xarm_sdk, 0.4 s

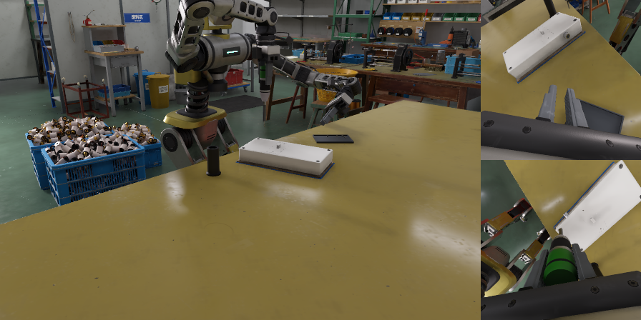R 310 -88 264, 1 0 -100, 87 -50 1, 36. L 460 129 90, -21 -81 -54, -68 52 -51, 16. Base. Camera 976 -1280 490, -51 78 -36, 84 54 0
right.set_servo_cartesian([310.0, -87.9, 264.1, 179.6, -0.4, 60.2])
right.set_gripper_position(281)
left.set_servo_cartesian([459.8, 128.7, 89.5, -136.5, -41.7, -159.5])
left.set_gripper_position(121)
base.move(0.0, 0.0, 0.0)

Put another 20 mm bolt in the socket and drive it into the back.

right.set_servo_cartesian([292.6, -102.0, 242.8, 179.7, -0.1, 60.2])
right.set_gripper_position(205)
left.set_servo_cartesian([483.8, 176.1, 84.7, -147.0, -20.3, -171.1])
left.set_gripper_position(144)
